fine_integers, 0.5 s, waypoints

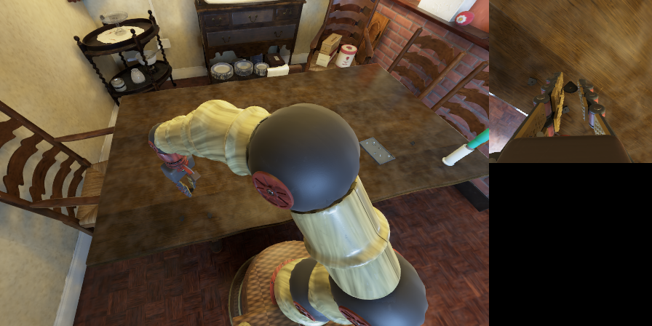R 435 303 858, 0 0 -100, 66 -75 0, 23. Base. Camera 45 179 1524, 56 -13 -82, -22 -97 0
43476,30284,85844,-29372,-11064,-7,2260,0,0,0

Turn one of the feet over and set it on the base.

52241,13266,85422,-29913,-9755,1,1722,0,23,2
